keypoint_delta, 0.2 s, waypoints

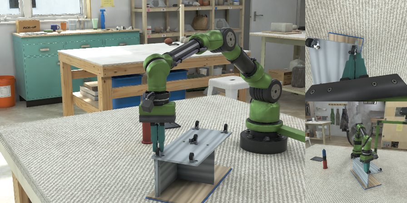R 9 396 1134, 1 100 -5, -99 1 12, 6. Camera 540, 0 23 97, 100 2 0

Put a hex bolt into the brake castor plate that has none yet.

R501501501493500500505500499
